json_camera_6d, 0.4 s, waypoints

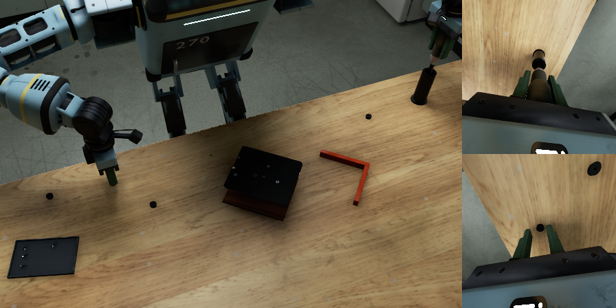R -305 53 1249, 1 64 77, 35 71 -60, 30. L 560 -282 1323, 1 64 77, -42 -69 58, 35. Camera 1022, -1 -64 -77
{"right": {"position": [-0.305, 0.053, 1.249], "rotation": [0.936, -0.275, 0.222, 0.353, 0.715, -0.604], "gripper": 0.030}, "left": {"position": [0.560, -0.282, 1.323], "rotation": [-0.906, 0.332, -0.263, -0.423, -0.694, 0.582], "gripper": 0.035}}

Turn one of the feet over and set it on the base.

{"right": {"position": [-0.305, 0.052, 1.248], "rotation": [0.936, -0.275, 0.222, 0.353, 0.714, -0.605], "gripper": 0.030}, "left": {"position": [0.559, -0.258, 1.353], "rotation": [-0.906, 0.333, -0.263, -0.424, -0.692, 0.584], "gripper": 0.000}}
